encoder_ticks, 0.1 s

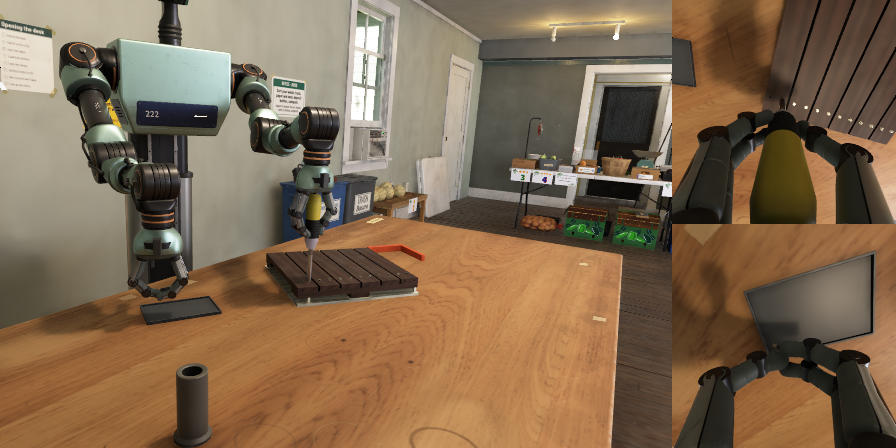R joints 40 -6 55 -4 -95 -70, 617 -186 803, 0 0 -100, 29 96 0, 0, tips 0 -4 129, 12 4 130, -12 2 130. L joints 56 -10 47 -6 -105 -82, 658 139 927, -3 0 -100, -2 100 0, 23, tips 0 21 145, 12 -19 146, -12 -20 146. Torso joints 722. Base. Camera 1544 -415 1168, -80 56 -21, 56 83 5
2498,1984,2675,1999,972,1255,0,0,-4,129,12,4,130,-12,2,130,2685,1930,2584,1978,856,1120,23,0,21,145,12,-19,146,-12,-20,146,722,0,0,2048

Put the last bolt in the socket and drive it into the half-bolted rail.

2497,1984,2676,1999,972,1254,0,0,3,124,12,-2,126,-12,-2,127,2708,1931,2581,1982,837,1121,8,0,0,136,12,-4,140,-12,-4,140,722,0,0,2048
